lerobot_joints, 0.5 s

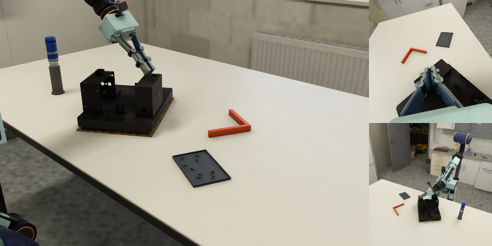R joints -42 41 -41 101 -26 51 110, 539 -97 174, 6 -71 -70, -100 -9 0, 5. Torso joints 302. Base. Camera -203 -953 514, 66 62 -42, 69 -73 0
{"j1.pos": -41.8, "j2.pos": 41.3, "j3.pos": -40.9, "j4.pos": 101.1, "j5.pos": -25.9, "j6.pos": 51.2, "j7.pos": 110.2, "grip.pos": 4, "t1.pos": 301.9, "forward.pos": 0.0, "left.pos": 0.0, "turn_left.pos": 0.0}

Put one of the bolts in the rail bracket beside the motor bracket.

{"j1.pos": -30.6, "j2.pos": 20.9, "j3.pos": -31.5, "j4.pos": 117.7, "j5.pos": -27.0, "j6.pos": 31.1, "j7.pos": 79.1, "grip.pos": 0, "t1.pos": 301.8, "forward.pos": 0.0, "left.pos": -0.2, "turn_left.pos": 0.0}
